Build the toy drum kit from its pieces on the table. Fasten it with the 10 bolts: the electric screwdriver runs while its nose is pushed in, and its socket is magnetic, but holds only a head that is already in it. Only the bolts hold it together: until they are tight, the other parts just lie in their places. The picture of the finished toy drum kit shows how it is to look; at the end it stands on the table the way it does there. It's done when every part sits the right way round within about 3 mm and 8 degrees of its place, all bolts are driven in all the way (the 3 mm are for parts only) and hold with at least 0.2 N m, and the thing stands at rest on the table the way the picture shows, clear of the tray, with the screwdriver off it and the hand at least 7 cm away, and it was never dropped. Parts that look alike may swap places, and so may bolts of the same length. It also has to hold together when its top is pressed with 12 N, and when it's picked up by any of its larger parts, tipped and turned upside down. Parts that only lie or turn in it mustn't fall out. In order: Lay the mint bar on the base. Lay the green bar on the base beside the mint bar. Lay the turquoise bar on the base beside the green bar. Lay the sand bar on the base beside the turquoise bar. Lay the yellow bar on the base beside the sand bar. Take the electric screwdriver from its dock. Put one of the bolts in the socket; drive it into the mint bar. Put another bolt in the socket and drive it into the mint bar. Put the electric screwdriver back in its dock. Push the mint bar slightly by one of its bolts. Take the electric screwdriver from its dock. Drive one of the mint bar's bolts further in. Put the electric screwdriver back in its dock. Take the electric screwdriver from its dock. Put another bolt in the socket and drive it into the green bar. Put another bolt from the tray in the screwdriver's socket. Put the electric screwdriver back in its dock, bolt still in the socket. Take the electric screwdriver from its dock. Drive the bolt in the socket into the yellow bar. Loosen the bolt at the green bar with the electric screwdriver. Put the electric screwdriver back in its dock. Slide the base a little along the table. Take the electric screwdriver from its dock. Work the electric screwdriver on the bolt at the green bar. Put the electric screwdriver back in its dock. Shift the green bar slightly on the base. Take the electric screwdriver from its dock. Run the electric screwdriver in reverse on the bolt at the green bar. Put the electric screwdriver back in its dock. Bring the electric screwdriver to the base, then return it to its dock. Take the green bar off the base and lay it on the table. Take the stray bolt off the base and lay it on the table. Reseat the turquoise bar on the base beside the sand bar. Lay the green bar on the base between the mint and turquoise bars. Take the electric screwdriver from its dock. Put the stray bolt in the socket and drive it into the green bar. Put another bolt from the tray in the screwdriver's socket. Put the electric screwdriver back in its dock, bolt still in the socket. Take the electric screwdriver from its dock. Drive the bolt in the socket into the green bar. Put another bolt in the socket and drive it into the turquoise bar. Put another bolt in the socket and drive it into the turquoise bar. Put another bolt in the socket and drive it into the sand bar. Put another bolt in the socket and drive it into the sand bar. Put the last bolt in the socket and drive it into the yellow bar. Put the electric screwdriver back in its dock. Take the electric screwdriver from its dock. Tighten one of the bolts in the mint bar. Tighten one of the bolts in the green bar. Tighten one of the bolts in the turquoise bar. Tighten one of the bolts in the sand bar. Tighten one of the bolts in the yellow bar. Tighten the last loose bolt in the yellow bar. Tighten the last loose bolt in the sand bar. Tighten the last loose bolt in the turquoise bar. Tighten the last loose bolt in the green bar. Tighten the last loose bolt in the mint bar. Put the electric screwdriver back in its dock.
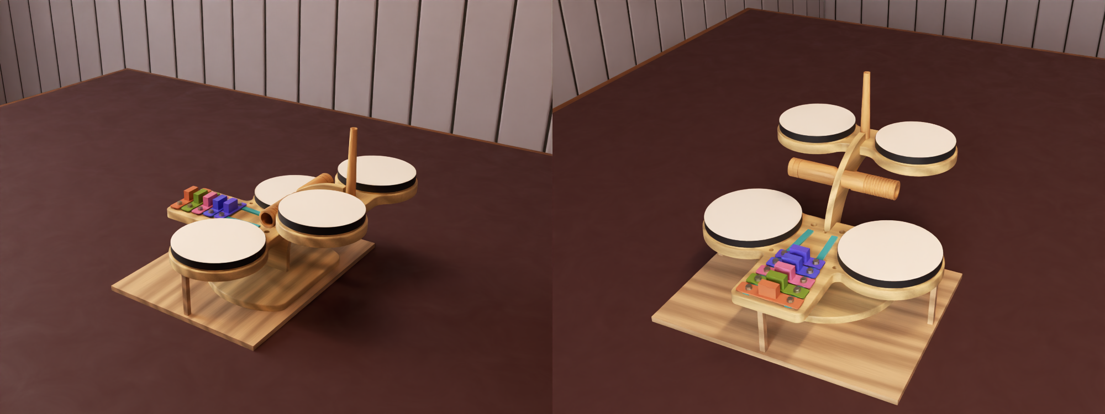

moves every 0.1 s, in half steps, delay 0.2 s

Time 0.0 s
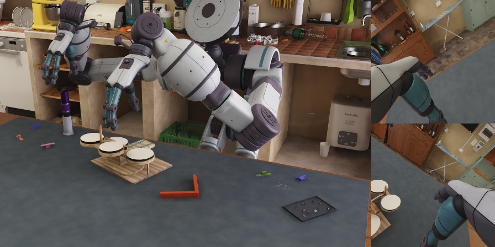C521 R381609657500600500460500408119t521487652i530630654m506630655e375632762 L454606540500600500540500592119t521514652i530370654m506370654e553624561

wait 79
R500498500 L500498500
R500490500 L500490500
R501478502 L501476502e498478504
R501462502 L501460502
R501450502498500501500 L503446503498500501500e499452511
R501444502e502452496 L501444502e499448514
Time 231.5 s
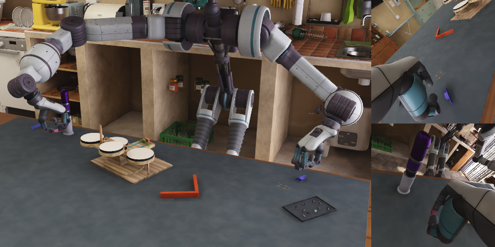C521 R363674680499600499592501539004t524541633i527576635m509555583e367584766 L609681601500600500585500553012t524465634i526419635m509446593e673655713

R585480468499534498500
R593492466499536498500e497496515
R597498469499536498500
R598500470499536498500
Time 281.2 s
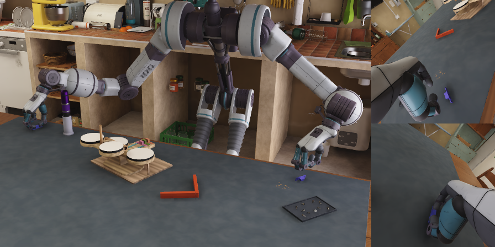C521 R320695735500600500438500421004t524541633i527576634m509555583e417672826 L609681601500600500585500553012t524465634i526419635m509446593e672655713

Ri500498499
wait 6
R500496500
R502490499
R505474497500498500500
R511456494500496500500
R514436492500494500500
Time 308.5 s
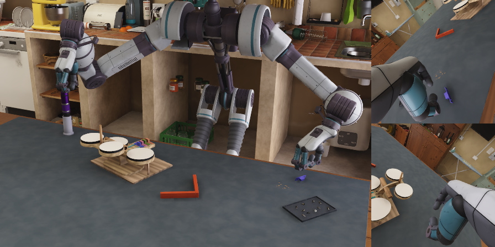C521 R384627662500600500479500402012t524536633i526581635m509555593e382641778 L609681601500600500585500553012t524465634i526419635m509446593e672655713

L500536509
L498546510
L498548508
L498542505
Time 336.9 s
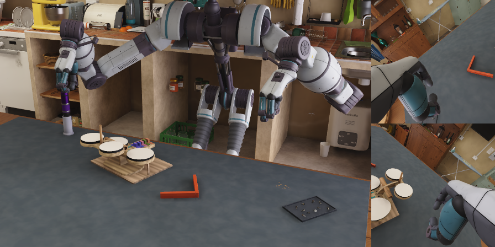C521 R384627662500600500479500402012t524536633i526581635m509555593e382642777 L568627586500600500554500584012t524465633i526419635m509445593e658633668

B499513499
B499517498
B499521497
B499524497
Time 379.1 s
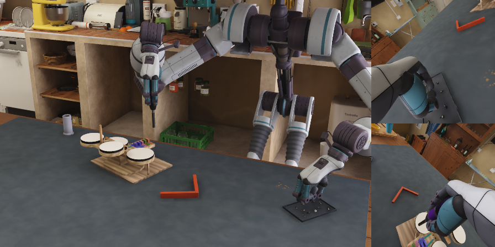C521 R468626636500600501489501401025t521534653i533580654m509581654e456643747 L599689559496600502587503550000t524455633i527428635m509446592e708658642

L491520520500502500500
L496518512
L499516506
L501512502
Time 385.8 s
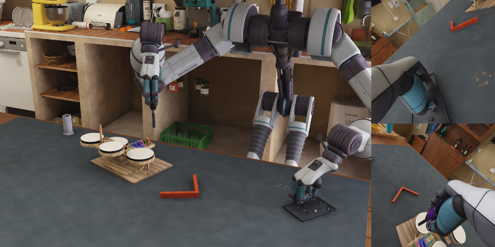C521 R468626636500600501489501401026t522534653i534580654m509581654e456643747 L597693563496600502588503548000t524449633i528435635m509446585e709660643

L514480477t500506500m500502505
L514484477m500500504
L513490480
L509494488
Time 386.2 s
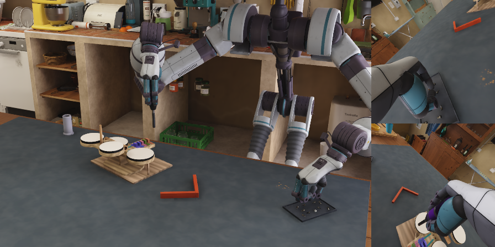C521 R468626636500600501489501401026t522534653i534580654m509581654e456643747 L600689559496600502588503548000t524455633i527429635m509448591e709657641

Lm499499502
hold
L500500500
hold
hold
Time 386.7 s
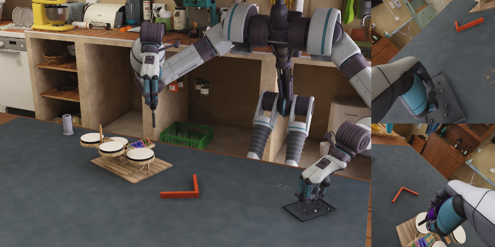C521 R468626636500600501489501401026t522534653i534580654m509581654e456643747 L601688557496600502588503548000t524456633i527429635m508446593e709657641

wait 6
Ri497489497
hold
Ri498489497
hold
hold
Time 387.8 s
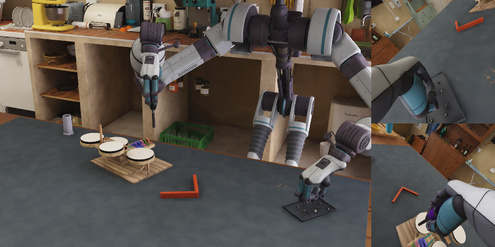C521 R468626636500600501489501401026t522534653i533580654m509580654e456643747 L601688557496600502588503548000t524456633i527429635m508446593e709657641

hold
hold
hold
Rt502523493
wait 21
L500500500500498500500
L503500501500492500500
L503500501500486500500
L505500504500474500500
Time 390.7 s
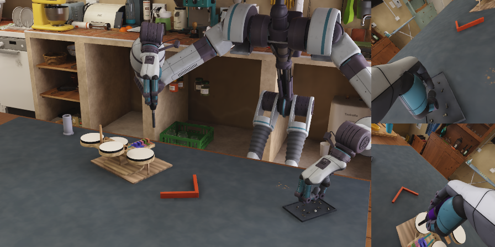C521 R468626636500600501489502401026t522534653i533580654m509580654e456643747 L601688557496600502586502550000t524456633i527429635m508446593e709657641

L506500506500460500500
L506502510500444500500
L507502512498434501500
L507500512497436499500
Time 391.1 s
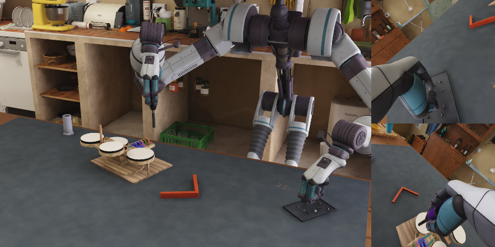C521 R468626636500600501489501401026t522534653i533580654m509580654e456643747 L602688558495600501569502572000t524456633i527429635m508446593e709661645

L507500507499448498500
L503500505499464498500
L502500503499478498500
L501500502499488498500
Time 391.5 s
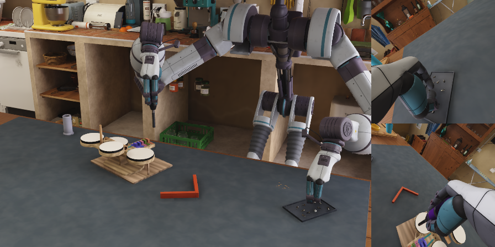C521 R468626636500600501489501401026t522534653i533580654m509580654e456643747 L603689560495600499538503593000t524456633i527428635m508446593e705668650

hold
hold
hold
hold
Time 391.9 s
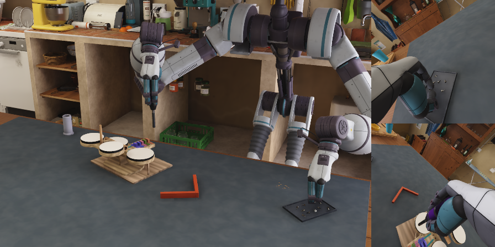C521 R468626636500600501489501401026t522534653i533580654m509580654e456643747 L603689560495600498533503594000t524456633i527428635m508446593e704669651

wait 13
Rt501523493
hold
hold
hold
hold
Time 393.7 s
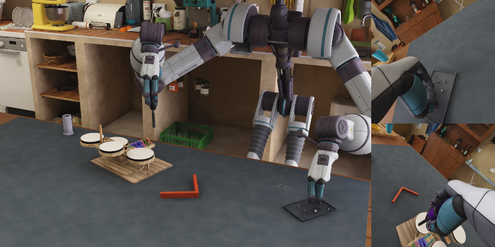C521 R468626636500600501489501401026t522534653i533580654m509580654e456643747 L603689560495600498533503594000t524456633i527428635m508446593e704669651

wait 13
Rt502523493
hold
L498500501500502500500
L492504503500506500500
L484510505500510500500
L474518507500514500500
L472520508500514500500
L480522505500510500500
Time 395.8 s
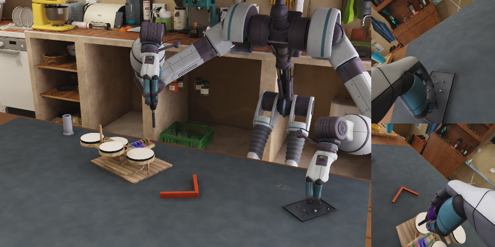C521 R468626636500600501489501401026t522534653i533580654m509580654e456643747 L601690561496600499538503593000t524456633i527429635m508446593e703669650

L490520504500506500500
L496516505
L499508503
hold
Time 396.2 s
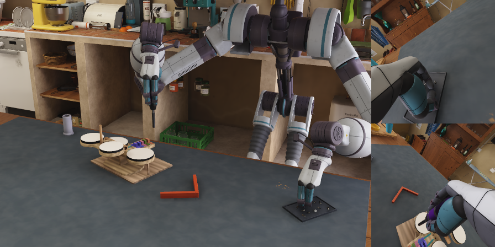C521 R468626636500600502489502401026t522534653i533580654m509580654e456643747 L597695562496600499544503590000t524456633i527428635m508446593e702670651

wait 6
L500502500
L500504500
L501504502
Li500500501
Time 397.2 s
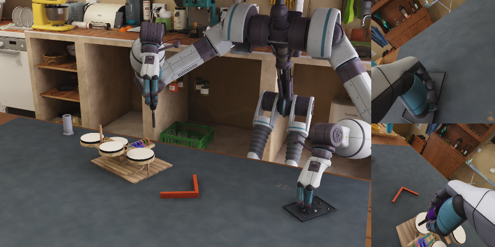C521 R468626636500600501489501401026t522534653i533580654m509580654e456643747 L597695562496600499544503590000t524456633i527429635m508446593e702670651

hold
Li500499501
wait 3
Li499499501
Lt500498501i500502501
Lt500496500i500504500
Lt500495500i500505500
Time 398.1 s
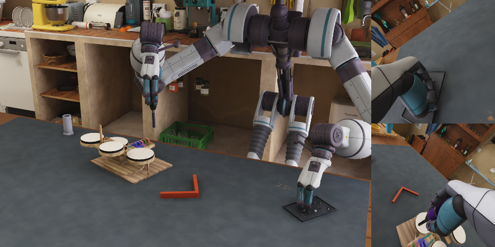C521 R468626636500600501489501401026t522534653i533580654m509580654e456643747 L597695562496600499544503590000t524455633i527429635m508446593e702670651

Lt500496500i500505500
Lt500499500i500500501
Li500501499m500500498
Lt500499499i500501499m500500497
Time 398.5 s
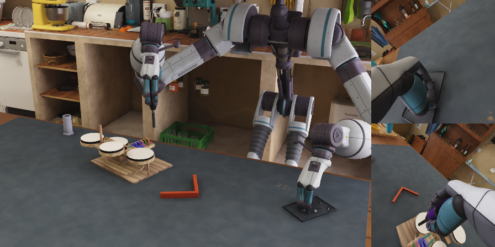C521 R468626636500600501489501401026t522534653i533580654m509580654e456643747 L597695562496600499544503590000t524451633i528433635m508446593e702670651

Lm501500496
Li500501500m500500497
Lm500500497
hold
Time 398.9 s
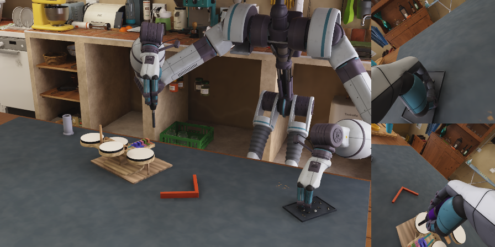C521 R468626636500600501489501401026t522534653i533580654m509580654e456643747 L597696562496600499544503590000t524450633i528434634m509446589e702670651

hold
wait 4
Rm500489495 Li500501500m500500499
L500502500
L500500500t500499500m500500498
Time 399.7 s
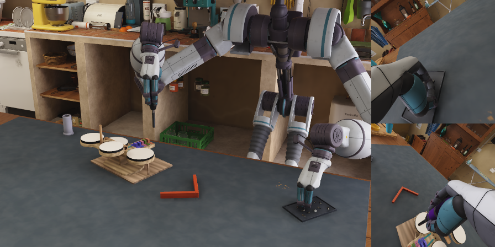C521 R468626636500600501489501401026t522534653i533580654m509581654e456643747 L597695562496600499544503590000t524450633i528434635m508446587e702670651

L500496500
Rt502524493 L502490499
L502488499i500502499m500500499
L502488499
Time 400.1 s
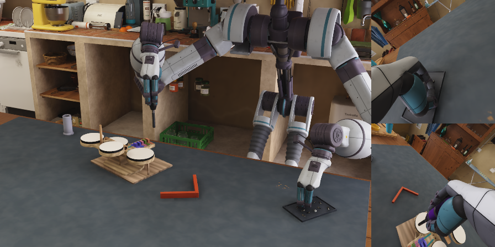C521 R468626636500600501489502401026t522534653i533580654m510581654e456643747 L597695562496600499544503590000t524450633i528434635m509446585e702670651

hold
hold
hold
hold
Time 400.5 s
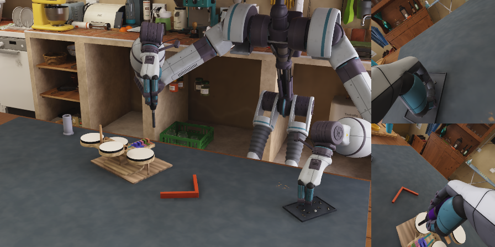C521 R468626636500600501489501401026t522534653i533580654m510581654e456643747 L597693562496600499544503590000t524450633i528434635m509446585e702670650

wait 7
L498498501499502498500
L495496503498504497500
L493494504496504498500
L490490506495506496500t501498499
L485488507493508493500
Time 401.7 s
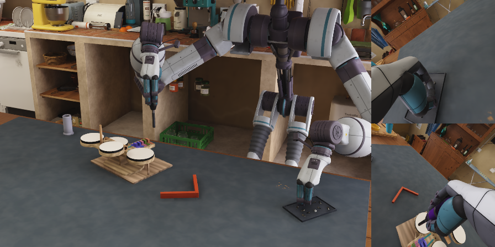C521 R468626636500600502489502401026t522534653i533580654m510581654e456643747 L597693562497600498546503589000t524450633i528434635m509446585e702669650

L480484505492510491500
L473482510491512489500
L469478510490514487500
L465478512488516489500
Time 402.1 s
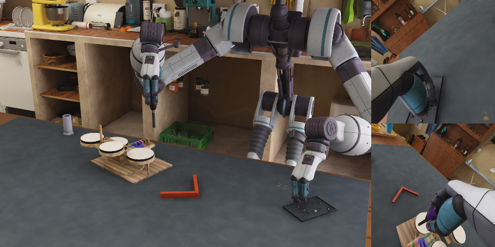C521 R468626636500600502489502401026t522534653i533580654m510581654e456643747 L592689564504599491553505584000t524450633i528434635m509446585e700668647

L462476512487518487500
L459472514484520486500
Rt503524493 L454468517482522486500
L453466520481524484500
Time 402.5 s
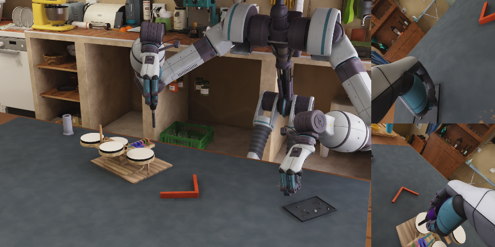C521 R468626636500600502489502401026t522534653i533580654m510581654e456643747 L584683566512597479565508576000t524450633i528434635m509446585e695667642

L453466520478524483500
L453468520479524485500
Rt502524493 L452470521480524487500
L451470519478524488500
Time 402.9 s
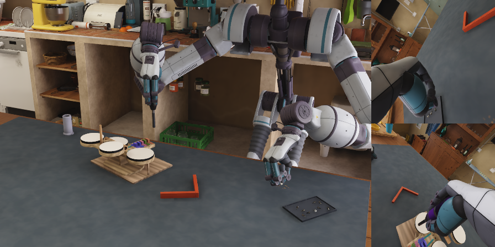C521 R468626636500600502489502401026t522534653i533580654m510581654e456643747 L576677569518592464576510564000t524450633i528434635m509446585e690665637

L449472520476524489500
L451474519475524490500
R502498499 L452478518473524491500
R507496496 L457480517474524493500
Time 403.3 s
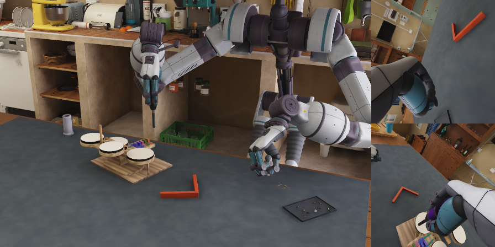C521 R468626636500600502489502401026t522534653i533580654m510581654e456643747 L565671572518582446587512548000t524450633i528434635m509446585e685663634

R514494489 L459480518475524494500
R527492479 L459484518475524497500e499492491
R543490464 L457488517473524498500
R561484446 L458490516473526498500
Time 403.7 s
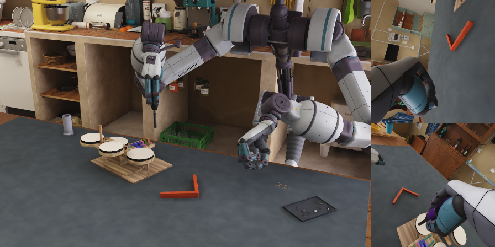C521 R471625634500600502489502401026t522534653i533580654m510581654e456643744 L556666575511570429594515529000t524450633i528434635m509446585e683662632

R572478434 L461492517473526498500
R579474430e506468419 L463496516474524500500
R578472433498498501500 L460500515473524502500
R570472438 L458500516473524505500
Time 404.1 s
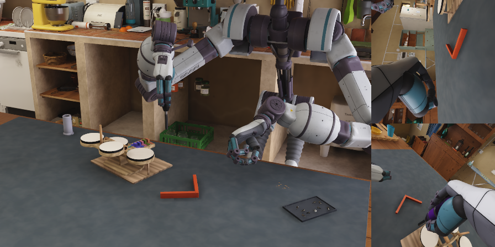C521 R485622621500600502489502401026t522534653i533580654m510581654e459640728 L546664578499554416598517509000t524450633i528434635m509446585e684662632

R570478438 L458504516473524505500
R572478434 L459504514475524506500t500499500
R574482430 L462504512477524505500
R574488430e539482422 L470504509479522504500
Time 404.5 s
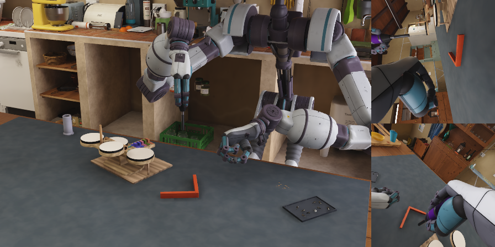C521 R502617605500600502489502401026t522534653i533580654m510581654e465636710 L536663581481535408597520487000t524450633i528434635m509446585e684664634

R573496436 L475504509482518504500
R567500442498500501500 L475504509483516506500
R560510449 L475504506485516507500
R549524458 L478504502487514506500
